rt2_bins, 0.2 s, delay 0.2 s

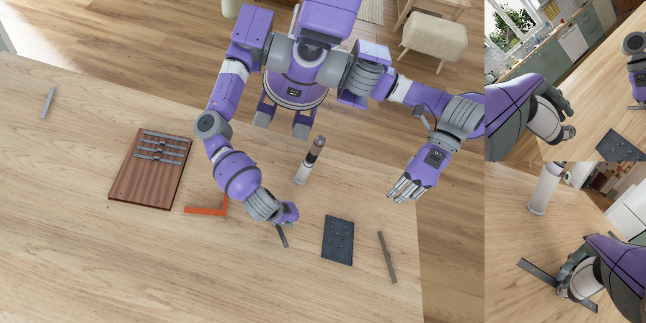R 516 65 16, 0 0 -100, -57 82 0, 4, tips 15 36 125, 24 55 125, 6 56 125, -10 41 62. L 488 295 293, 16 -6 -98, -93 33 -17, 15, tips 15 -32 124, 24 -62 126, 6 -62 125, -10 -40 66. Base. Camera 982 -40 902, -59 -6 -81, -27 95 13

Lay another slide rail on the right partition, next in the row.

0 128 127 136 128 128 128 255 128 128 128 129 128 129 128 128 128 128 128 128 128 128 128 128 128 128 216 128 128 128 128 128 128 128 128 128 128 128 128 128 128 128
